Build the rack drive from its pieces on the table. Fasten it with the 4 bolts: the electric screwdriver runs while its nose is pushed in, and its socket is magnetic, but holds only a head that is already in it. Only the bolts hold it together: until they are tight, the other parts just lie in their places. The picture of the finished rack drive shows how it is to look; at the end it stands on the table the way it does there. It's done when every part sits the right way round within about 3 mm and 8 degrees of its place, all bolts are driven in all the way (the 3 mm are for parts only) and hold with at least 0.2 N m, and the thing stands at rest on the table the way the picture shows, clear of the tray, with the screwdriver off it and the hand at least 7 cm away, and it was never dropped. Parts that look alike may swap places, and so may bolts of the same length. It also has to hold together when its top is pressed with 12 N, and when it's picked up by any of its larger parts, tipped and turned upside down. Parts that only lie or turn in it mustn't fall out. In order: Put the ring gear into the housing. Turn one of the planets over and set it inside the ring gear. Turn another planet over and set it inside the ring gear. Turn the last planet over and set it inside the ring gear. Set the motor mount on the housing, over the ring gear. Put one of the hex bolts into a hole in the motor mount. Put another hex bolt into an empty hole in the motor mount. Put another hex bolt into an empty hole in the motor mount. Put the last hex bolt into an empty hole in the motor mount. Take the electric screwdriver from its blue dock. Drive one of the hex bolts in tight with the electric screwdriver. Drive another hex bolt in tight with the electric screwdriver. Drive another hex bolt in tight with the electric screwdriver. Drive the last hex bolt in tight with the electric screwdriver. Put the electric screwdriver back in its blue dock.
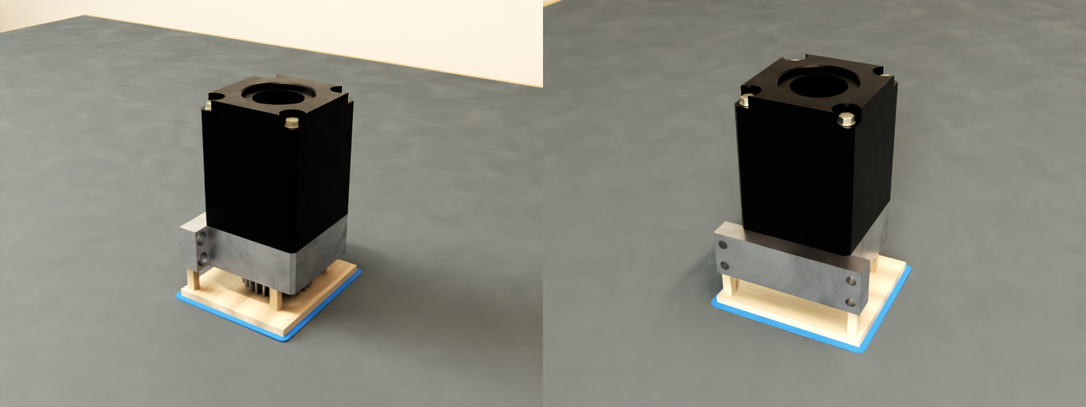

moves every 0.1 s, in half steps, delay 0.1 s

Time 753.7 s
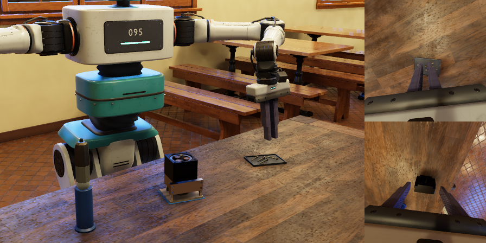C517 R391622477519597517432501573088e358544537 L573620599513599499419510442014e579545674

L529504524500470497500
L514502511
L505500504500496500500
hold
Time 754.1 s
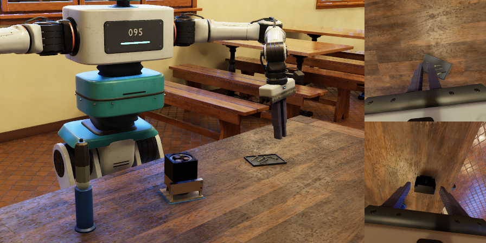C517 R391622477519597517432501573088e358544537 L578621604514599501431510428014e579546677

hold
hold
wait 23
R500502500
R503510502502500501500
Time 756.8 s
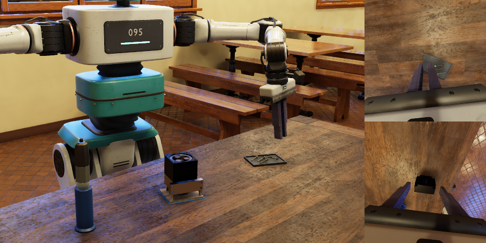C517 R391622477519597517432501573088e358544537 L578621604514599501431510428014e579546677

R506520505
R508532506
R507540508
R507538508
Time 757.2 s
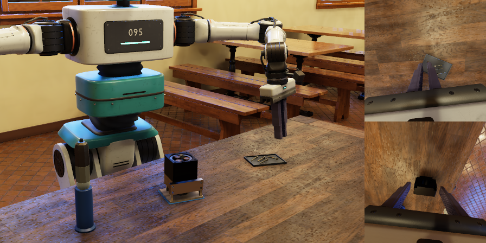C517 R393628478519597518432500573088e359546536 L578621604514599501431510428014e579546677

R506532505
R505522504
R502514501
hold
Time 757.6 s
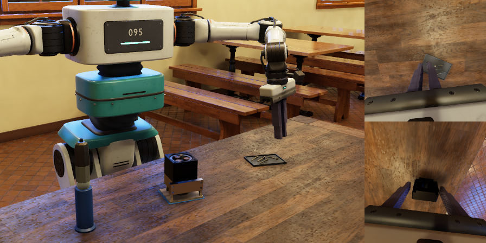C517 R394633479519597518432500573088e360547536 L578621604514599501431510428014e579546677

hold
hold
R499500502500500500460
R499500502500500500460
R500500500500500500460
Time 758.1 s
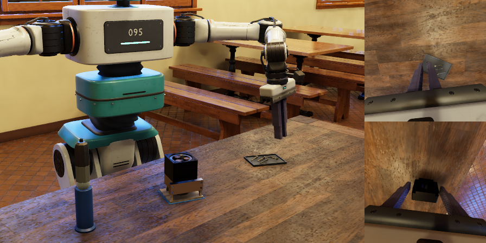C517 R394634479519597518432500573088e360547536 L578621604514599501431510428014e579546677

hold
R500500500500500500460
R500500500500500500490
R500500500500500500490
R500500500500500500490
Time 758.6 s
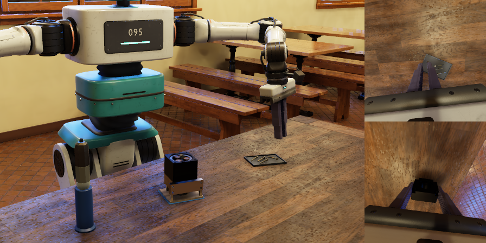C517 R394634479519597517432500573068e359547536 L578621604514599501431510428014e579546677

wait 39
R500494500
R502478501
R505456506501506498500
R511432518506518495500
R519418534513532490500
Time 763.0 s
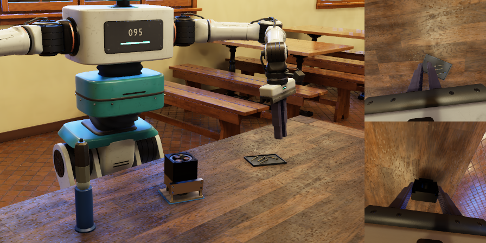C517 R395628481520596518434500575068e356545538 L578621603514599501431510428014e579546677

R529416552518546486500
R533420562525554484500
R534420568530558483500
R537420570536560485500
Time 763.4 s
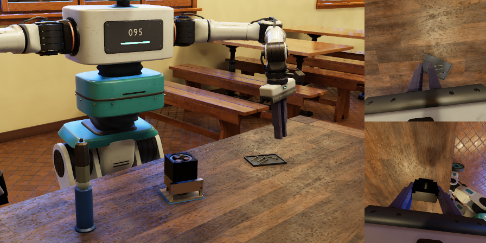C517 R401610492537591521465493593068e345544548 L578621604514599501431510428014e579546677

R540424573542558487500
R546430572547556488500
R551436571550556490500
R558444569552554494500
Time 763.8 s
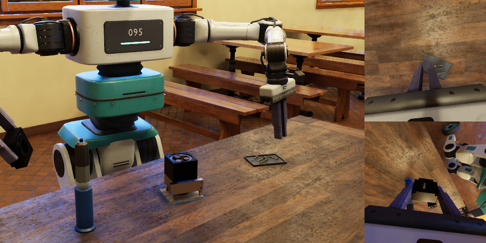C517 R410595508555579527505464593068e338546557 L578621603514599501431510428014e579546677

R567452568555550497500
R573460565557548498500
R580470563558546499500
R584478561559544502500
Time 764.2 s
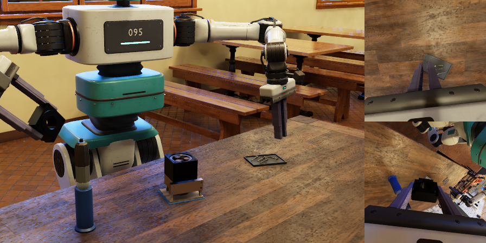C517 R425585522568565533535431563068e335547561 L578621604514599501431510428014e579546677

R591484559560542503500
R595490554562540504500
R598498549562538507500
R599504545563536510500
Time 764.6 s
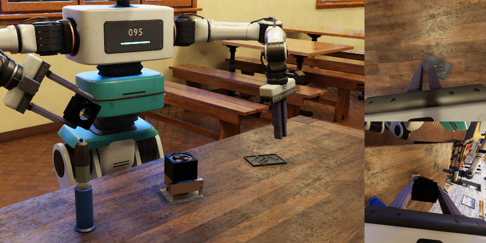C517 R445582535577551537550414514068e337546558 L578621604514599501431510428014e579546677

R598510539564534511500
R598516533566534512500e540494450
R596524525568532513500
R594534515566530515500e564496438
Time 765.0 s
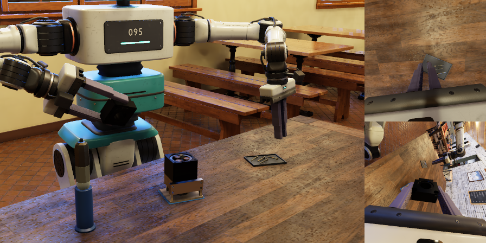C517 R466584543583539539554426460068e345545548 L578621603514599501431510428014e579545677

R593544503567528518500 Le500508500
R594548495564526518500e581510439
R590554493563526520500 Le500508500
R584552491558524519500e585520454
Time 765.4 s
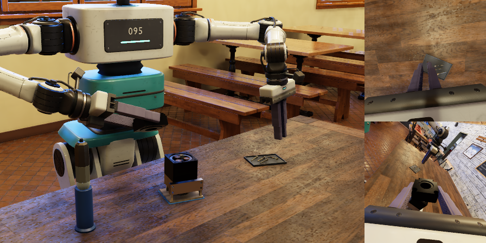C517 R487593543587530539549463421068e362548535 L578621603514599501431510428014e579545677

R573556493552520517500
R557548491540514513500
R534544495524508508500
R515532496509506504500
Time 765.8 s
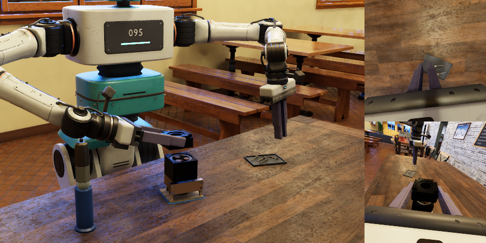C517 R501604541589525539540499408068e375554529 L578621604514599501431510428014e579546677

R506516499
R502504501500500500500
hold
hold
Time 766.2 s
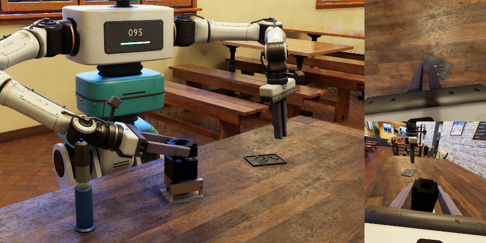C517 R502607541589526538539501408068e376555529 L578621604514599501431510428014e579546677

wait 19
R500500500
hold
R502502501
R502502501
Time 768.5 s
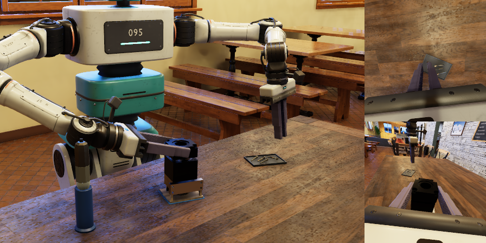C517 R502607541589526538539501408068e376556529 L578621604514599501431510428014e579546677

R500502500500502497500
R498502499498504499500
R499504502500506500500
R500502503
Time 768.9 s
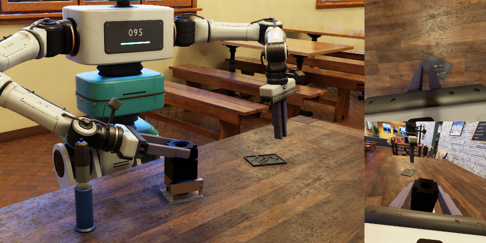C517 R502608541590526536537500407068e375557529 L578621603514599501431510428014e579546677

R500502500501498498500
R500500500501490498500
R500502500500494500500
R500500500500506500500
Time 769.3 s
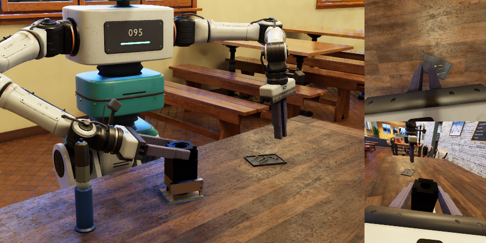C517 R502609541589525539540501408068e377557529 L578621604514599501431510428014e579546677

R499500502500506500500
R500500500500498500500
hold
R500500500
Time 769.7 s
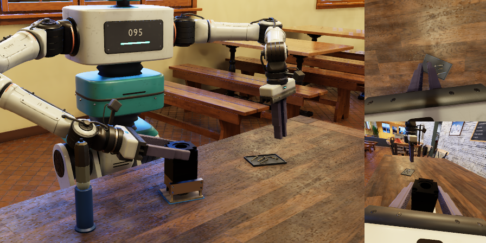C517 R502609541589526537538501408068e377557529 L578621604514599501431510428014e579546677

hold
R500500500
R500500500
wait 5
R500502500500500500516
hold
hold
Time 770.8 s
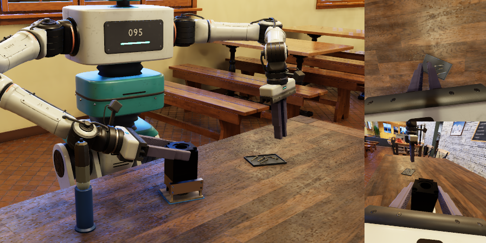C517 R502610542589526537538501408068e377557529 L578621604514599501431510428014e579546677

hold
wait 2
R500498500
hold
hold
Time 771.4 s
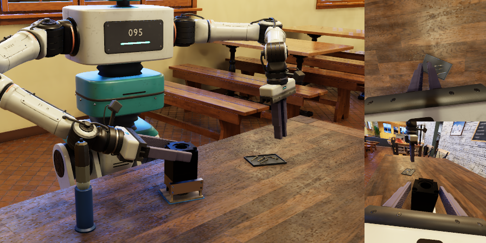C517 R502610542589526537538501408084e377557529 L578621604514599501431510428014e579546677

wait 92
R500494500 L500508500
R500478500 L500520500
R500458500498498499500 L500538500
R502434501492496497500 L500556500
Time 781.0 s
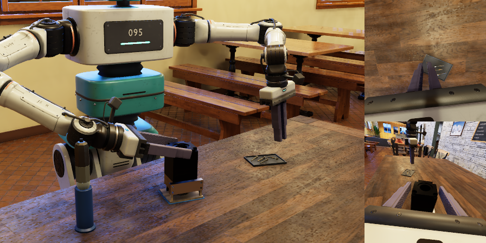C517 R502605541589525537539500408084e376555529 L578625603514599501431510428014e579548677

R500422503482490491468 L500560500
R498422503463478482500 L500548500
R498428503449470474500 L498530499
R498438503443468472500
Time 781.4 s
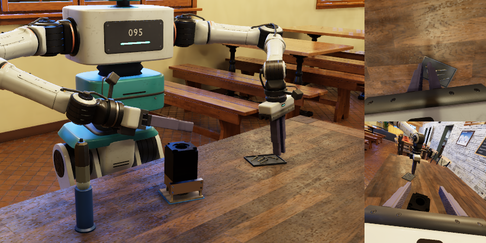C517 R502588542586526543550472418068e374547529 L578636603514599501431510428014e579551675

R498446503442468471500 L500502500
R496450502443466469500
R494456501444466471500e514482495
R491460496445466473500
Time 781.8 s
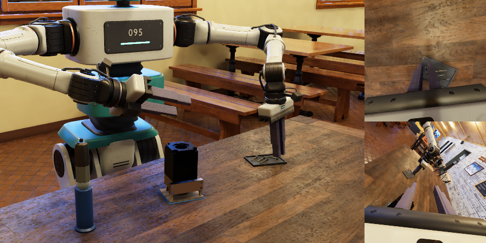C517 R501578543580529553556431453052e376544528 L578636603514599501431510428014e579550675

R484464491445466473500
R480474487446464472500
R476480482446462472500
R473486480445462473500
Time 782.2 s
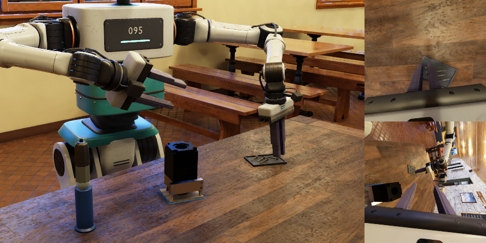C517 R496572540571537559545411502052e378541528 L578636603514599501431510428014e579550675

R468492476445462473500
R464496471448460473500
R461500466449460474500
R459504464448458476500
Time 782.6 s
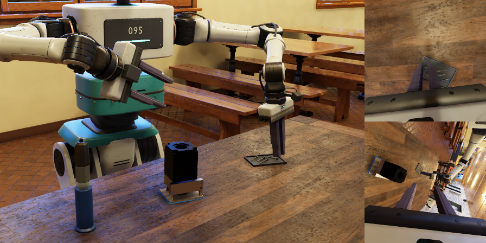C517 R488571533562549561520415548052e380541527 L578636603514599501431510428014e579550675

R458506463447456477500
R458504463447456477500e510484500
R459504462448454479500 Le501500498
R457504460452452481500
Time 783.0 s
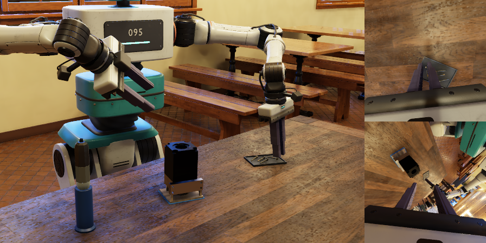C517 R479572525551564557485441579052e382538527 L578636604514599501431510428014e579551675

R456506459450450483500
R456508459450450483500
R457506460451448485500
R457506460453446489500
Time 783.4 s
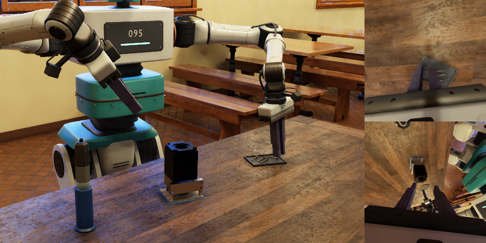C517 R469573516540578548448476582052e383536527 L578636603514599501431510428014e579550675

R458504459453446492500
R458504456455444493500
R457506457455442496500e499480502
R457506457457442500500
